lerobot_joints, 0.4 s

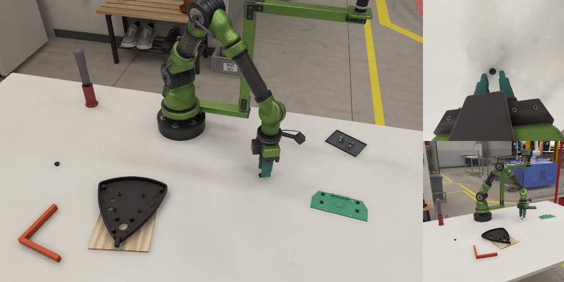R joints -46 27 18 118 -25 42 133, 175 319 30, 0 0 -100, -94 -34 0, 26. Camera 1006 356 878, -72 -18 -67, -24 97 0
{"j1.pos": -46.0, "j2.pos": 27.0, "j3.pos": 18.0, "j4.pos": 118.2, "j5.pos": -25.2, "j6.pos": 42.3, "j7.pos": 132.7, "grip.pos": 28}

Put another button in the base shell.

{"j1.pos": -46.0, "j2.pos": 27.4, "j3.pos": 17.8, "j4.pos": 118.4, "j5.pos": -25.1, "j6.pos": 41.3, "j7.pos": 133.2, "grip.pos": 28}
